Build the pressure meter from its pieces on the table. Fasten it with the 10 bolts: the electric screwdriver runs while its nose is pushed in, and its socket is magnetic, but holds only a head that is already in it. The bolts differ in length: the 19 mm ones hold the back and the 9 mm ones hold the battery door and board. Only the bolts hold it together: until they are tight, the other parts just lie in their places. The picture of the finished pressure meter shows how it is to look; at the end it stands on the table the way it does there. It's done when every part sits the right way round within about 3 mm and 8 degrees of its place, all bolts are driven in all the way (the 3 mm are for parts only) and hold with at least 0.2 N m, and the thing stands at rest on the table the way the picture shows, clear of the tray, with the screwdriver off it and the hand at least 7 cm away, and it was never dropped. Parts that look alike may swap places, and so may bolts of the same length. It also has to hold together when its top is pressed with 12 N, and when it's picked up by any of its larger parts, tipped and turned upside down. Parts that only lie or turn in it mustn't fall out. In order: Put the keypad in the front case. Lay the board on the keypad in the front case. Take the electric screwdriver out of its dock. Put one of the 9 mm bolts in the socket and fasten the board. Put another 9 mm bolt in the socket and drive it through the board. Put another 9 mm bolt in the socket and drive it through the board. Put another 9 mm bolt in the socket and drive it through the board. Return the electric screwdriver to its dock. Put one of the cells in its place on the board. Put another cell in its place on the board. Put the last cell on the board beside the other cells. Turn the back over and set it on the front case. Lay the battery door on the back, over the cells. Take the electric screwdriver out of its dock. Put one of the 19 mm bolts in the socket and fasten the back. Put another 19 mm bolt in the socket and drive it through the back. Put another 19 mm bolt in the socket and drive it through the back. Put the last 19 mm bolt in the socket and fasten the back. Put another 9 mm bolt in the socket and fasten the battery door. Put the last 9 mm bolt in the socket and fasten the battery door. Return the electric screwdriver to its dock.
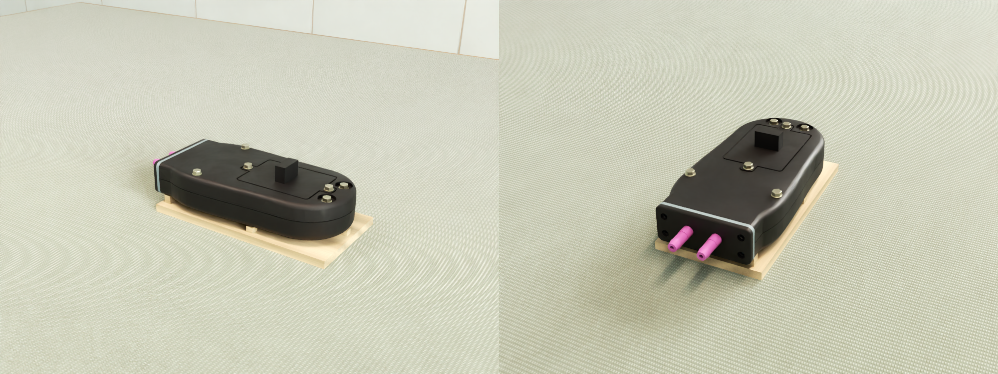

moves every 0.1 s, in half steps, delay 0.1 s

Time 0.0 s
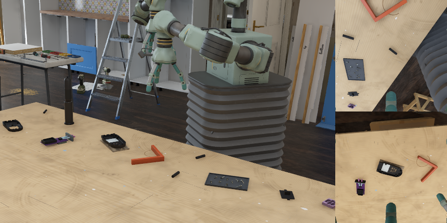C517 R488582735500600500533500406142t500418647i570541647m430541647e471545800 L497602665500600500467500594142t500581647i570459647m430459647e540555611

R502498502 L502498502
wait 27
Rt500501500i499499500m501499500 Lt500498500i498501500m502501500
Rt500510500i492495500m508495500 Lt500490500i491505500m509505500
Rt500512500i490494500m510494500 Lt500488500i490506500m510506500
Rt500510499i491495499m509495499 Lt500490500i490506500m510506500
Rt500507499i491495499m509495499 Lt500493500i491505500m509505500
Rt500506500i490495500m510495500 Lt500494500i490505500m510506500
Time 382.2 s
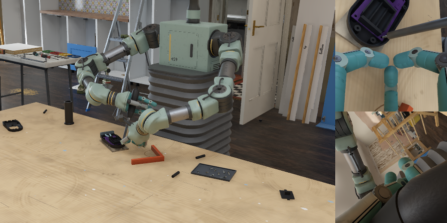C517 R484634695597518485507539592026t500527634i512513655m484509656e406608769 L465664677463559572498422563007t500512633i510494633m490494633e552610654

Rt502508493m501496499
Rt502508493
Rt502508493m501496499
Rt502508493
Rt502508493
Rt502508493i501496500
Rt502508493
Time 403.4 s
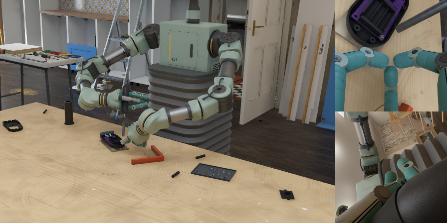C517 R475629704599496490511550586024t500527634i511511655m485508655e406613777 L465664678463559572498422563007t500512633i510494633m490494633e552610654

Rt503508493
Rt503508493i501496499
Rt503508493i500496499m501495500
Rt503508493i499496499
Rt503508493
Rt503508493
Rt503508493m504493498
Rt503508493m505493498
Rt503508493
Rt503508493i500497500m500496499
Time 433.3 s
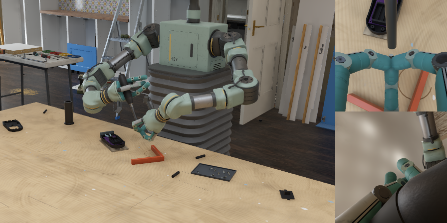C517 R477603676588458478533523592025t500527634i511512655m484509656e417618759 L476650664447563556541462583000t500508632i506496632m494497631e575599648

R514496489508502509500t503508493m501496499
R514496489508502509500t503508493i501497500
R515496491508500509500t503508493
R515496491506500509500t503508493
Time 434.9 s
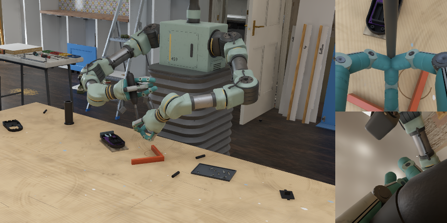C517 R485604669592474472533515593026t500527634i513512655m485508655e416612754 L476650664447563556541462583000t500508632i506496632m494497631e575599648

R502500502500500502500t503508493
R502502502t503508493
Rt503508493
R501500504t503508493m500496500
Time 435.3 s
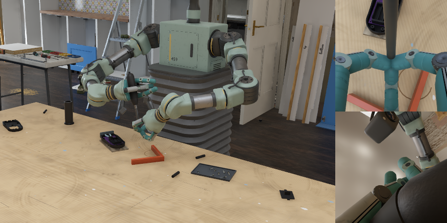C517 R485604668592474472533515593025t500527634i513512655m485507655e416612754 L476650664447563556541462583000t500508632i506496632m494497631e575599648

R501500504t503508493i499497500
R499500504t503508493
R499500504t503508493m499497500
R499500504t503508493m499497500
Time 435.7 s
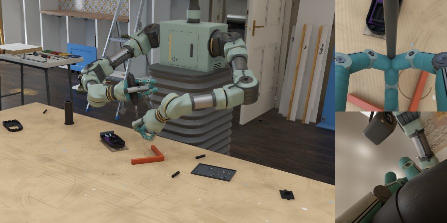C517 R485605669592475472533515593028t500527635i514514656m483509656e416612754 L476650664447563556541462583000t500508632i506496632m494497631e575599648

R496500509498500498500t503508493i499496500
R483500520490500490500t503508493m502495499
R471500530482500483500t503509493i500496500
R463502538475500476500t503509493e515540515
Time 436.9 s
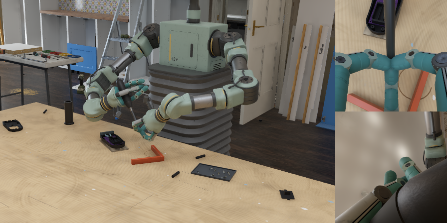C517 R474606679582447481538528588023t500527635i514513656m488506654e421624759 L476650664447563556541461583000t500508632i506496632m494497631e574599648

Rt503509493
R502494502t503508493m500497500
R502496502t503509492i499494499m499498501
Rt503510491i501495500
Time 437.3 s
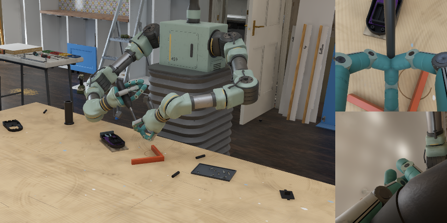C517 R474606679582446481538528588019t500526636i510511654m489505653e421624759 L476650664447563556541462583000t500508632i506496632m494497631e575599648

R502496502501500504500t503509492i501496500m499497500
R504494499501500506500t503509492m497498501 L501496504
R504490499504500507500t503509492
R506486497504500507500t503508493m496498501
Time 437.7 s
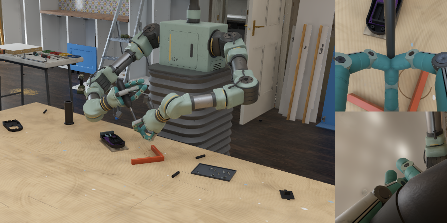C517 R474606678583447481538527588023t500527635i511511655m486508655e421624759 L476650664447563556541461583000t500508632i506496632m494497631e575599648

R506482497506500509500t503508493
R506478499508500511500t503508493
R504476501508500511500t503508493i500497500
Rt503508493
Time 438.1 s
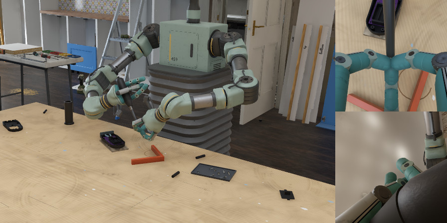C517 R475604678585451479537526589025t500527635i511511655m483509656e419621760 L476650664447563556541462583000t500508632i506496632m494497631e575599648

Rt503508493i501497500m501495499 L501498504i495503497m504502497
R502494502t503508493i501497500 L500498502t500496498i495503496m505502497
R500498502t503508493 Li494504496
Rt503508493i501497500 L500496502t500495497i493504495m506503496
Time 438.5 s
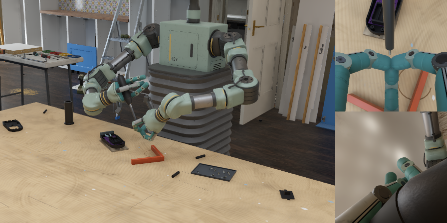C517 R475603678586453479536525590026t500527635i512512655m484509656e418621760 L476650664447563556541462583000t500508632i506496632m494497631e575599648

Rt503508493 Li492505494m507503495
R501496504t503508493 Lt500495496m507504495
Rt503508493m500495499
Rt503508493i500497500
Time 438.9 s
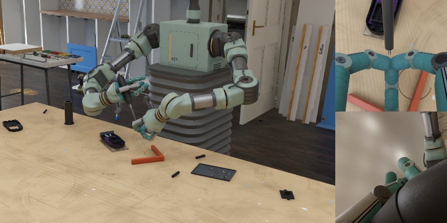C517 R475603678586453479536525590026t500527635i513512655m485508656e418621760 L476650664447563556541461583000t500508632i506496632m494498631e575599648

Rt503508493
Rt503508493
Rt503508493
Rt503508493
Rt503508493
Rt503508493
Rt503508493i499496499
Rt503508493i498496499
Rt503508493m500496500
Rt503508493
Rt503508493m500496500
Rt503508493
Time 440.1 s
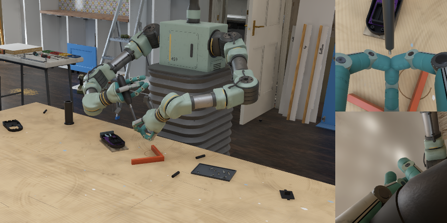C517 R475603678586453479536525590026t500527635i512512655m484509656e418621760 L476650664447563556541462583000t500508632i506496632m494498631e575599648

Rt503508493i500496500m499496499
Rt503508493m501495499
Rt503508493
Rt503508493
R503496504500500500500t503508493
Rt503508493
Rt503508493m501495499
Rt503508493
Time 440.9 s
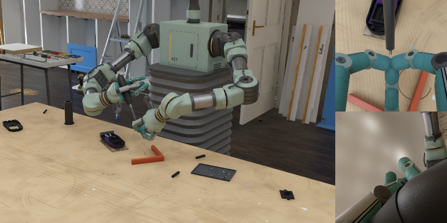C517 R475603678585453479536525590025t500527635i513513656m485508655e418621760 L476650664447563556541462583000t500508632i506496632m494498631e575599648

Rt503508493
Rt503508493
Rt503508493m500496499
Rt503508493i499495499
Rt503508493
Rt503508493m500496499
Rt503508493m499497500
Rt503508493
Rt503508493
R499494504t503508493m500496500
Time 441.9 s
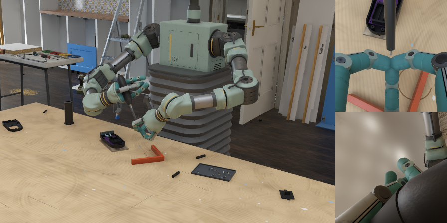C517 R475603678585453479536525590024t500527635i512512655m485508655e418621760 L476650664447563556541462583000t500508632i506496632m494498631e575599648

R493486507t503508493i501497500
R482480510504502501500t503508493m499497500 L502498502t500495497m507503495
R467488510513508502500t503508493 L510496498t500497498i496503496m504501497
R451500508523512502500t503508493i501497500 L512498500498496498500t500502500i501500499m499498500
R438516508533516502500t503508493 L500506520495492495500t500504501i504498501m496497501
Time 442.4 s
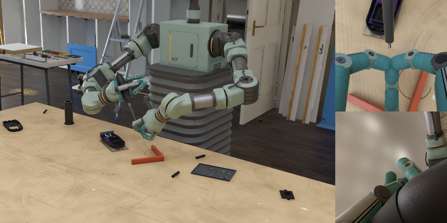C517 R472602678585454476538522590025t500527635i512512655m484508656e415620764 L476650664447563556541462583000t500508632i506496632m494498631e575599648

R428524506539518501500t503508493 L481514551490486492500t500504501i504498501m496497501
R423528505543520500500t503508493m501496499 L466522578488484490500
R419528504543522500500t503508493i501496500 L458524596488482490500
R421526501543522500500t503508493 L457522600488482492500
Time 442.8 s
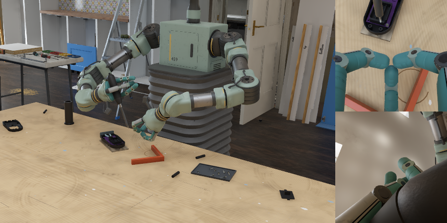C517 R461606678582460459546504589025t500527635i513512655m485508655e409617774 L474653670446568549534464587007t500512633i510494633m490495632e574599648

R421526501543522500500t503508493 L457520600488482492500
R422526499545522501500t503508493 L456518598488480492500
R422526499545522501500t503508493 L454518599488480490500
R423526501545522501500t503508493 L454516599488480490500
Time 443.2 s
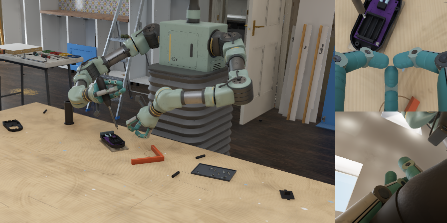C517 R449611678576471442556484581025t500527635i514512656m486508655e404613782 L467657685445573540524468592007t500512633i510494633m490494632e566600648

R425528502543520500500t503508493 L452514599488480492500
R433540503539518501500t503508493i499496500 L453516595488482492500
R445550501533516500500t503508493 L454518587489482494500
R464556501523510502500t503508493m499496500 L457522570491486496500
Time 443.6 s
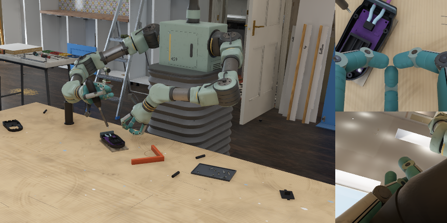C517 R437616677569485430564467570026t500527635i515513656m486508655e401608788 L459660699445578530513473595007t500512633i510494633m490494632e552604652

R482554500t503509493i499496500e504508491 L459522553
R494546501t503509493i498495499 L462522536
R502536500t503510491i496495499 L466520523
R504522499t503510491 L476514515
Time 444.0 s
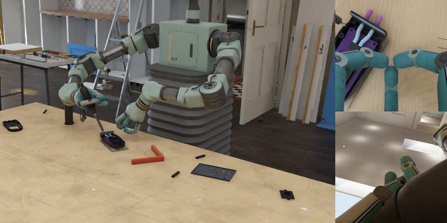C517 R433626677567490426566462565025t500524638i514514656m484508656e402609787 L452664708445580525508476597007t500512633i510494633m490494632e543608656

Rt503510491i499495499
Rt503510491i498495499
Rt503509492
Rt503509492i500495499
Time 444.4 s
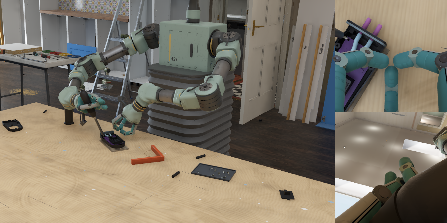C517 R433628677567490426566462565025t500526635i512513656m484508656e402610787 L450665708445580525508476597007t500512633i510494633m490494632e542609657

Rt503509493i500495499
Rt503508493i501496499
Rt503509492i501496498
Rt503510491
Rt503509492i502496498m501495499
Rt503509493i501496497
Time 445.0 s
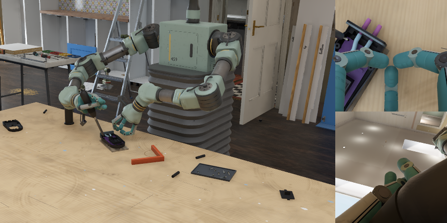C517 R433628677567490426566462565024t500527635i511511654m484508656e402610787 L450665708445580525508476597007t500512633i510494633m490494632e542609657

Rt503509493i502497498
Rt503509492i503498499
Rt503510491i503498501m500496500
Rt503509491
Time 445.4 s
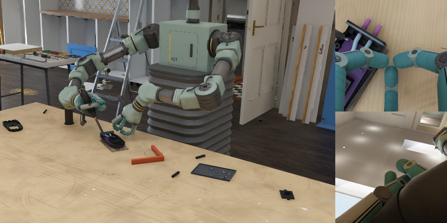C517 R433628677567490426566462565023t500526636i512510652m485508655e402610787 L450665709445580525508476597007t500512633i510494633m490494632e542609657

Rt503509492i502498502
Rt503509492i501498501m499497500
Rt503509493
Rt503509493i499498500
Rt503509492m502495499
Rt503509491i499498501
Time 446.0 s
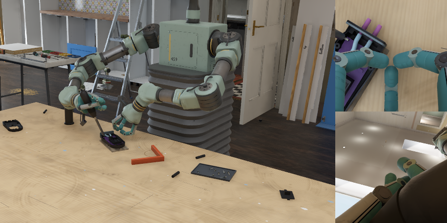C517 R433628677567490426566462565026t500526636i513512654m482510656e402610787 L450665708445580525508476597007t500512633i510494633m490494632e542609657

Rt503510491i498497500
Rt503508493i498497500
Rt503508493m500495499
Rt503509493
Rt503509493i500498500m502495498
Rt503509492m503495498
Rt503510491
Rt503510491i500497500m502495498
Rt503509492m502495498
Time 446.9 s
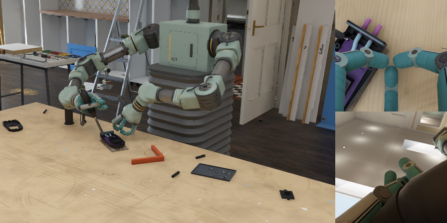C517 R433628677567490426566462565023t500527635i514514656m489505653e402610787 L450665708445580525508476597007t500512633i510494633m490494632e542609657

Rt503509492
Rt503508493i499496500m500497500
Rt503508493i498495500
Rt503508493m499497501
Rt503508493i499496500m499497500
Rt503509493i497494499m499497500
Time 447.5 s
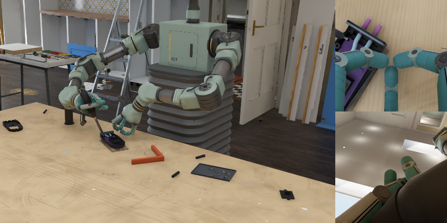C517 R433628677567490426566462565024t500526636i515515656m488506654e402610787 L450665708445580525508476597007t500512633i510494633m490494632e542609657

Rt503509493m497498501
Rt503510491i498494499m496499501
Rt503510491m497498501
Rt503510491i500495499m498497500
Rt503510492i499495499m499497500
Rt503509492i497494499m501496499
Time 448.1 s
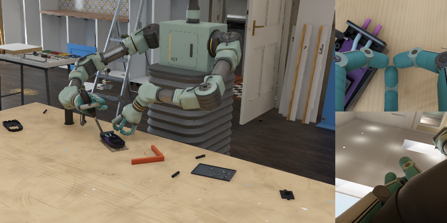C517 R433628677567490426566462565026t500525637i513513655m483509656e402610787 L450665708445580525508476597007t500512633i510494633m490494632e542609657

Rt503510491
Rt503510491
Rt503509492m500496499
Rt503508493i499496499m500496499
Rt503509493
Rt503508493i499496499m501495500
Rt503510492m501495499
Rt503510491m500495500
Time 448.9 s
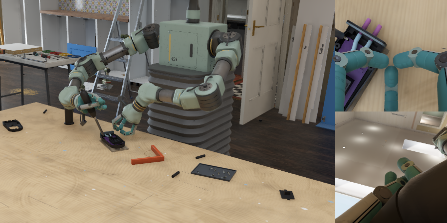C517 R433628677567490426566462565024t500525637i512512655m484508656e402610787 L450665708445580525508476597007t500512633i510494633m490494632e542609657

Rt503510491
Rt503510491
Rt503509492m500496499
Rt503510492i500497500m502495499
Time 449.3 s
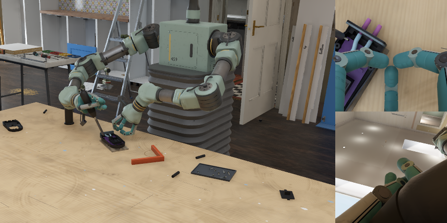C517 R433628677567490426566462565026t500526635i512512655m482510657e402610787 L450665708445580525508476597007t500512633i510494633m490494632e542609657

Rt503509492m502494499
Rt503510491i501497500m503494498
Rt503510491m501494499
Rt503509492m502494498
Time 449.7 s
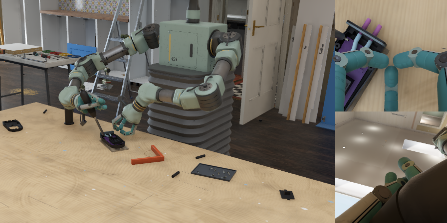C517 R433628677567490426566462565025t500526636i513512655m485509656e402610787 L450665708445580525508476597007t500512633i510494633m490494632e542609657

Rt503509493m500495498
Rt503508493m501494498
Rt503509492i499496500m499495498
Rt503510491
Rt503510491
Rt503509492m498496498
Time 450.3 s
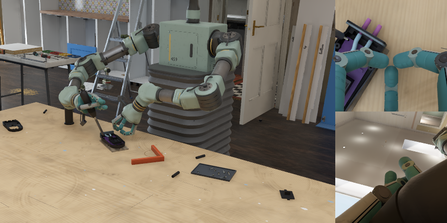C517 R433628677567490426566462565025t500527635i514513656m486507654e402610787 L450665708445580525508476597007t500512633i510494633m490494632e542609657

Rt503509493m500496497
Rt503508493i497495498m498497499
Rt503510492m496498500
Rt503509491i499496499m497498501
